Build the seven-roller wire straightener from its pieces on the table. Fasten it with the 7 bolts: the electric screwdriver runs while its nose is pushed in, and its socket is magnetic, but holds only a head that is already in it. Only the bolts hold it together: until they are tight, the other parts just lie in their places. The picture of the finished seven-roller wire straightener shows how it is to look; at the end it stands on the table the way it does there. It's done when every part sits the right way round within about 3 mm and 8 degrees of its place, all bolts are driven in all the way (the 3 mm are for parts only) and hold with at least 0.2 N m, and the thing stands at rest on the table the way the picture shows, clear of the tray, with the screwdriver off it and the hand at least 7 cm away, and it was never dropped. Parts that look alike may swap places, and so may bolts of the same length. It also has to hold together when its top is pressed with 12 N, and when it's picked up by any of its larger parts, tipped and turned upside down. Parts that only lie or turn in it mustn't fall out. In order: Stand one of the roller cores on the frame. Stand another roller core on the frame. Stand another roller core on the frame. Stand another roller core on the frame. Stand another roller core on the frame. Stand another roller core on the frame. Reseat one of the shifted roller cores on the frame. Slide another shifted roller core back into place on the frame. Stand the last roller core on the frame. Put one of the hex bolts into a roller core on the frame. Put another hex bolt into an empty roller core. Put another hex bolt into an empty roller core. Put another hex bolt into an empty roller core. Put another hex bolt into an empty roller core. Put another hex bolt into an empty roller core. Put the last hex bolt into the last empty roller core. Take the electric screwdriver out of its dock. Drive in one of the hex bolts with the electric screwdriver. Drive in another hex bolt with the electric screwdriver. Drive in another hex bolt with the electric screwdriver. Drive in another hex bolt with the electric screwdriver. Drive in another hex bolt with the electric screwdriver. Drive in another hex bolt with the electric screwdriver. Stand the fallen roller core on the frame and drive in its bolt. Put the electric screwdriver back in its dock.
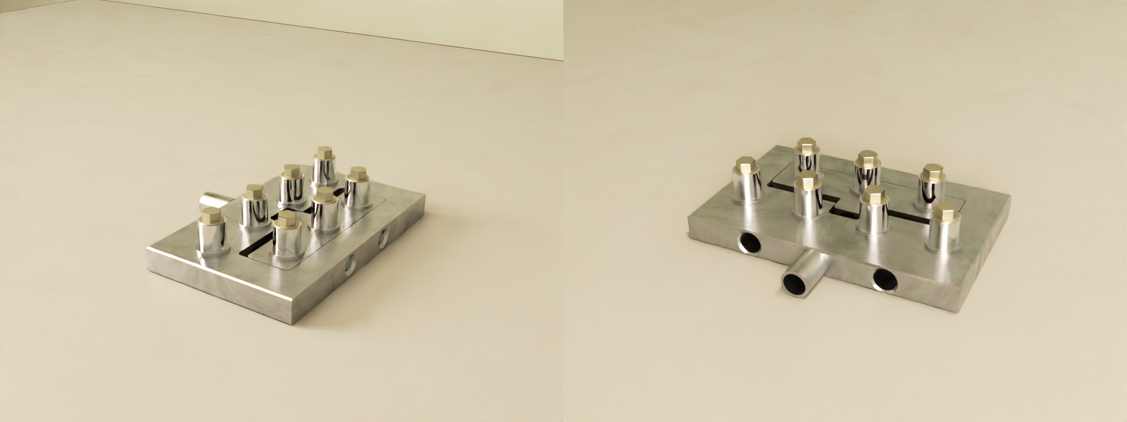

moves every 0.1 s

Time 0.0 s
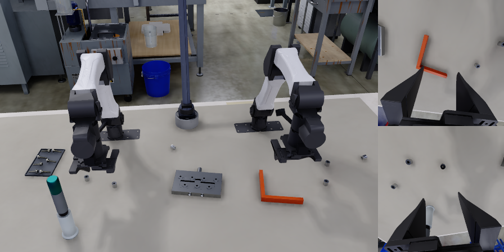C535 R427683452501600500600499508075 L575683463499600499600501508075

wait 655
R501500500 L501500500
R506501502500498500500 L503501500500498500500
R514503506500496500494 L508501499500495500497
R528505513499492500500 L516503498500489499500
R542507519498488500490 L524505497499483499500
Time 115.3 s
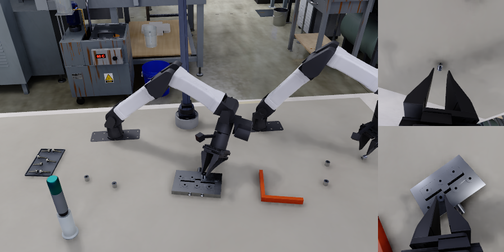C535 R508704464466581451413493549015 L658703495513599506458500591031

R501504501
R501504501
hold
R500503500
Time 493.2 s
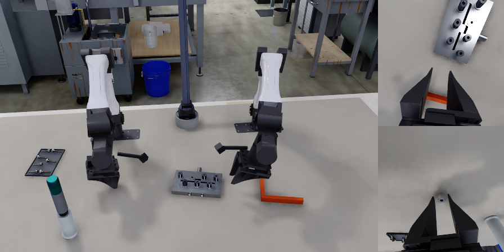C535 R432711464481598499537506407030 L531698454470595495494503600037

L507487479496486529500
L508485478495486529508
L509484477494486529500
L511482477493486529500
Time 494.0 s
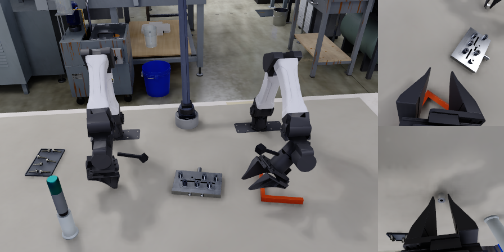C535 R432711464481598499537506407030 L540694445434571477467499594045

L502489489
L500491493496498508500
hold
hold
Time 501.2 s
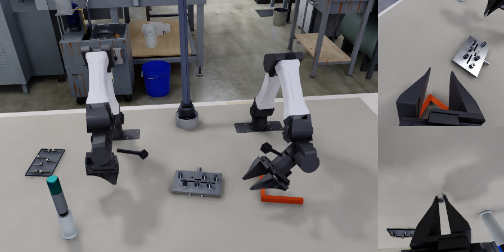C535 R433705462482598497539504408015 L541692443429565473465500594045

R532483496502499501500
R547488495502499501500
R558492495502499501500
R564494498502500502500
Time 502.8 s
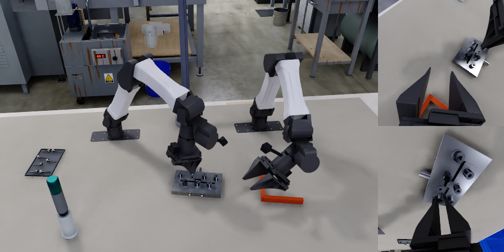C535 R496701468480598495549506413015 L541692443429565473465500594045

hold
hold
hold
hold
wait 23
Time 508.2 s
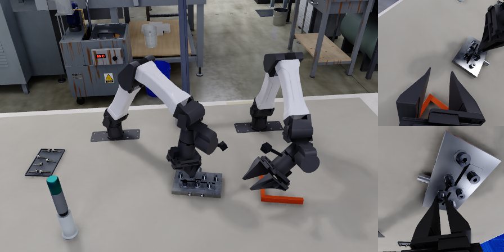C535 R496706469479598496548507413015 L541692443429565473465500594045

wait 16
R503503499
R503502499
R504502499
R504501499
hold
hold
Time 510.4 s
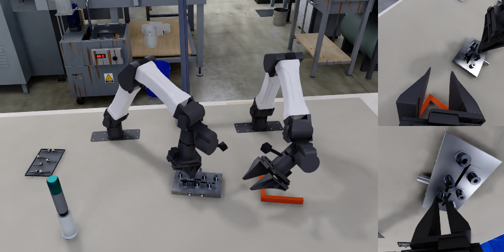C535 R497706469479598496548506413015 L541692443429565473465500594045

hold
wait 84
R502501499500501499514
R502501499500501499510
hold
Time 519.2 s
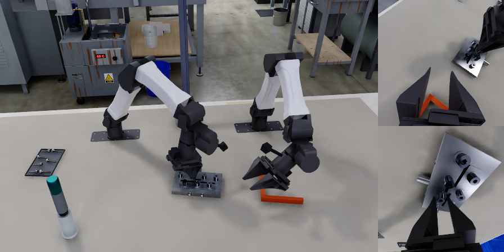C535 R497706468479598496548506413025 L541692443429565473465500594045

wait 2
R502500500
R502498500
R502493500
R502487500
R498483499
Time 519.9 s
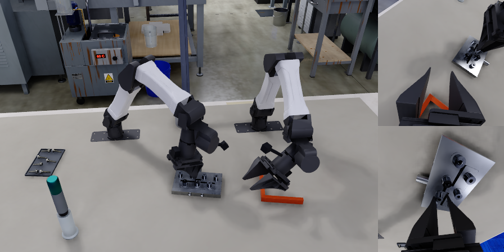C535 R498704468480598495548505412025 L541692443429565473465500594045

R492482496500501501500
R481484489499502501500
R468486480498503502500
R455491471496503503500
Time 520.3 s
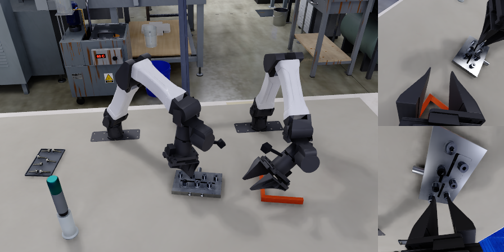C535 R493700464480598495545504411025 L541692443429565473465500594045

R445495466495502504500
R440498464493502504500
R437499463492501504500
R436499464491501505500
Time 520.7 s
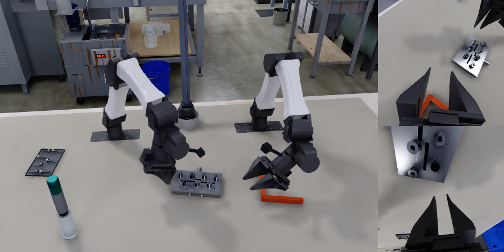C535 R474699455476597492539502408025 L541692443429565473465500594045

R434499466491501505500
R434499470491501506500
R432499473492502507500
R431499477492502508500
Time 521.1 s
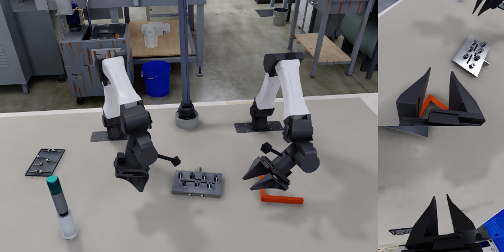C535 R454700447471595488534499406025 L541692443429565473465500594045

R430498481493502508500
R429498486493503509500
R428499490494503510503
R428499494494503510500
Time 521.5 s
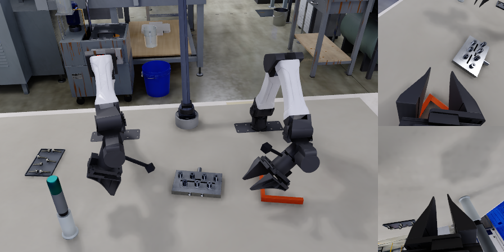C535 R432700445463592486528497404028 L541692443429565473465500594045

R427498498495504511500
R428498502495504512500
R428498506496505512495
R428498511497505513500
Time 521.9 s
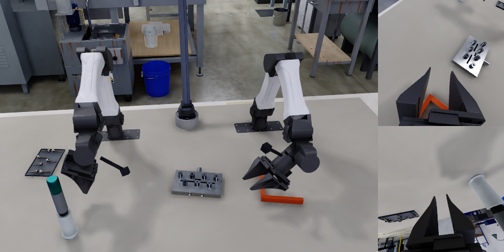C535 R411700448453588487520497402023 L541692443429565473465500594045

R428498515498506513500
R430498520499506513500
R431497524500506513500
R433497529501507514500
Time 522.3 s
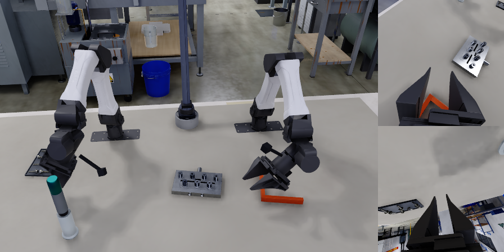C535 R391701456444582493511499401023 L541692443429565473465500594045

R434497532502507514500
R436497537503508514500
R438496540504509514500
R443497542505509514500
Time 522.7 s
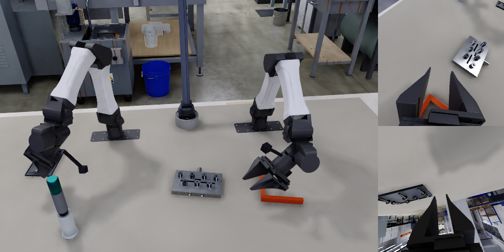C535 R373701468435576503500503400023 L541692443429565473465500594045

R450499542506509513500
R460503535505507511500
R470507526504505509500
R479509515
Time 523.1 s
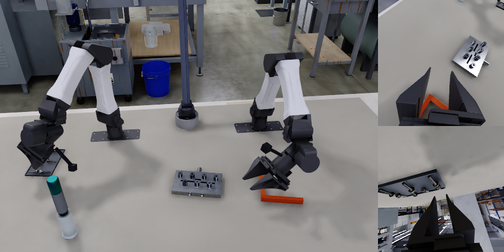C535 R362703480430570513491509401023 L541692443429565473465500594045

R487508505
R491506499
hold
hold
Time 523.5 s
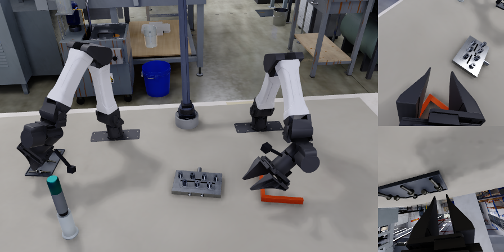C535 R360705481428568513491509401023 L541692443429565473465500594045

hold
hold
R498500500501500502500
R498500501
hold
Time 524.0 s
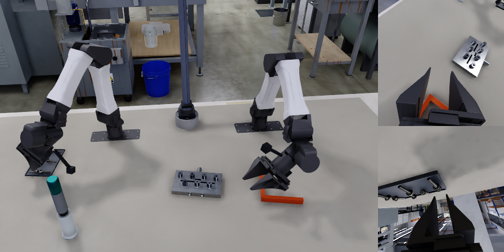C535 R360705481428568512491508401023 L541692443429565473465500594045

hold
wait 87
R497501500
R496503500
R496507501
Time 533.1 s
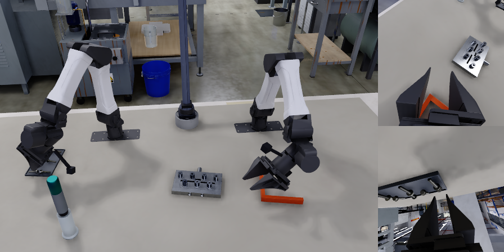C535 R360706481428568513490509401023 L541692443429565473465500594045

R496510501
R497510501
R497509500
hold
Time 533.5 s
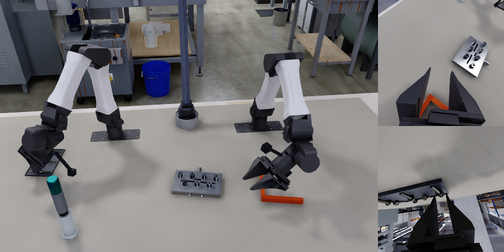C535 R360709482428568514491510401023 L541692443429565473465500594045

R497503498
hold
hold
hold
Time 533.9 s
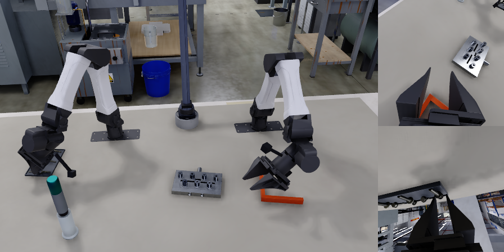C535 R359710481427568513491509401023 L541692443429565473465500594045

hold
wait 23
R498500501501500501495
hold
R498500501500500501495
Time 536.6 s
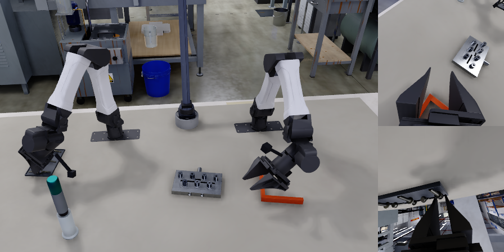C535 R359710481427568513491509401018 L541692443429565473465500594045

hold
R499500501501500501496
R499500501501500500500
R499500501501500500496
hold
hold
hold
hold
hold
hold
hold
hold
R500500501
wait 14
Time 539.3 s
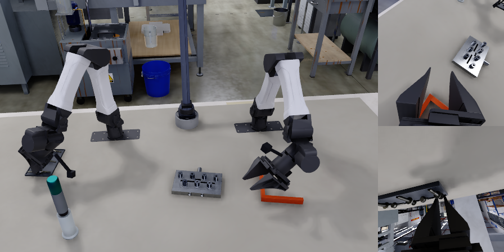C535 R359710481427567513490508401013 L541692443429565473465500594045

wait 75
R500498501
R500496501
R500490501
R501485501
R505481497499499498500
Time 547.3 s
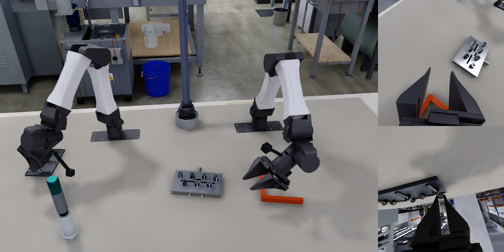C535 R359707480427567512491507401013 L541692443429565473465500594045

R511481492498497496500
R523485482495495491500
R536489471492492486500
R548494463490491482500
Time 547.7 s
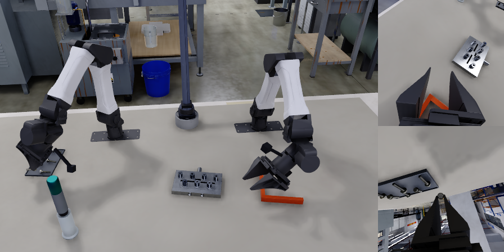C535 R362702475428570506495504400013 L541692443429565473465500594045

R557496459489490478500
R564498460489490476500
R569498463490491474500
R575499467491491472500
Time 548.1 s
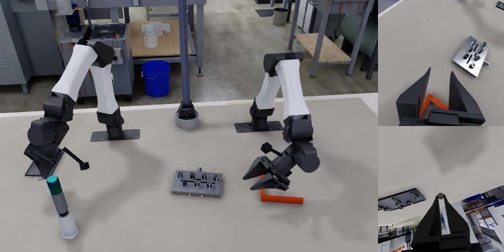C535 R380699460444582487508490401013 L541692443429565473465500594045

R578498470493492472500
R580498474495493471500
R581497479497493471500
R581497485498494471500
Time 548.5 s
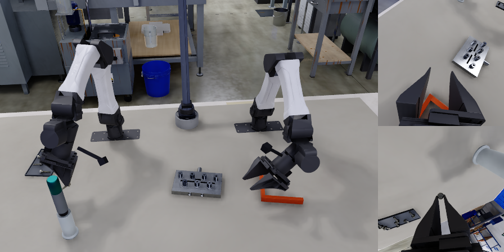C535 R401698450467592476515480403013 L541692443429565473465500594045

R582497490500494471500
R582496495502495471500
R582495499504495472500
R582494504505496472500
